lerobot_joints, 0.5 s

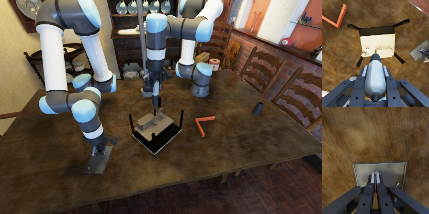R joints 0 11 125 135 91 109, 513 -289 818, -2 -2 -100, 95 -32 -1, 2. L joints 37 1 96 97 88 -113, 374 6 1062, -1 -3 -100, 50 -86 2, 32. Camera 957 -89 1446, -74 15 -66, 20 98 0
{"right_j1.pos": 0.0, "right_j2.pos": 11.1, "right_j3.pos": 124.5, "right_j4.pos": 135.0, "right_j5.pos": 91.0, "right_j6.pos": 108.7, "right_grip.pos": 2, "left_j1.pos": 37.1, "left_j2.pos": 1.1, "left_j3.pos": 95.7, "left_j4.pos": 97.4, "left_j5.pos": 88.2, "left_j6.pos": -112.8, "left_grip.pos": 38}

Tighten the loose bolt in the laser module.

{"right_j1.pos": -6.3, "right_j2.pos": 5.8, "right_j3.pos": 127.7, "right_j4.pos": 129.4, "right_j5.pos": 77.4, "right_j6.pos": 95.8, "right_grip.pos": 0, "left_j1.pos": 37.2, "left_j2.pos": 1.7, "left_j3.pos": 97.5, "left_j4.pos": 99.8, "left_j5.pos": 88.2, "left_j6.pos": -112.7, "left_grip.pos": 26}
